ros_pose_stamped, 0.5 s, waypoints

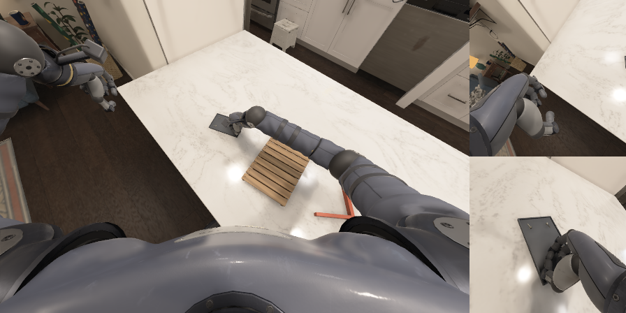R 562 -3 -3, -6 16 -98, 94 33 0, 0, tips 18 41 105, 19 54 107, 7 45 63, -10 43 56, -22 42 51. L 469 331 273, 0 0 -100, -98 -21 0, 18, tips 17 -24 106, 17 -70 108, 6 -44 74, -10 -40 66, -22 -39 59. Base. Camera 114 -1 596, 47 -1 -89, -2 -100 0
right_pose: {position: {x: 0.5617, y: -0.0032, z: -0.0026}, orientation: {x: -0.577, y: -0.812, z: -0.051, w: 0.071}}
right_gripper: {position: 0.0000}
right_thumb: {thumb_x: 0.0178, thumb_y: 0.0407, thumb_z: 0.1052}
right_index: {index_x: 0.0192, index_y: 0.0538, index_z: 0.1068}
right_middle: {middle_x: 0.0068, middle_y: 0.0450, middle_z: 0.0629}
right_ring: {ring_x: -0.0100, ring_y: 0.0430, ring_z: 0.0559}
right_little: {little_x: -0.0217, little_y: 0.0420, little_z: 0.0511}
left_pose: {position: {x: 0.4691, y: 0.3313, z: 0.2732}, orientation: {x: 0.778, y: -0.629, z: 0.001, w: 0.001}}
left_gripper: {position: 0.0177}
left_thumb: {thumb_x: 0.0170, thumb_y: -0.0239, thumb_z: 0.1062}
left_index: {index_x: 0.0170, index_y: -0.0695, index_z: 0.1076}
left_middle: {middle_x: 0.0063, middle_y: -0.0438, middle_z: 0.0739}
left_ring: {ring_x: -0.0101, ring_y: -0.0403, ring_z: 0.0662}
left_little: {little_x: -0.0216, little_y: -0.0392, little_z: 0.0593}
base: {forward: 0.0000, left: 0.0000, turn_left: 0.000}

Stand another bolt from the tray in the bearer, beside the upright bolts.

right_pose: {position: {x: 0.5616, y: -0.0038, z: 0.0067}, orientation: {x: -0.577, y: -0.812, z: -0.049, w: 0.072}}
right_thumb: {thumb_x: 0.0180, thumb_y: 0.0452, thumb_z: 0.1029}
right_index: {index_x: 0.0200, index_y: 0.0496, index_z: 0.1048}
right_middle: {middle_x: 0.0068, middle_y: 0.0446, middle_z: 0.0632}
right_ring: {ring_x: -0.0101, ring_y: 0.0435, ring_z: 0.0556}
right_little: {little_x: -0.0210, little_y: 0.0413, little_z: 0.0509}
left_pose: {position: {x: 0.4696, y: 0.3313, z: 0.2730}, orientation: {x: 0.778, y: -0.628, z: 0.001, w: 0.001}}
left_thumb: {thumb_x: 0.0170, thumb_y: -0.0240, thumb_z: 0.1061}
left_index: {index_x: 0.0174, index_y: -0.0692, index_z: 0.1076}
left_middle: {middle_x: 0.0063, middle_y: -0.0439, middle_z: 0.0737}
left_ring: {ring_x: -0.0102, ring_y: -0.0402, ring_z: 0.0653}
left_little: {little_x: -0.0215, little_y: -0.0392, little_z: 0.0593}
base: {forward: 0.0002, left: 0.0000, turn_left: 0.000}
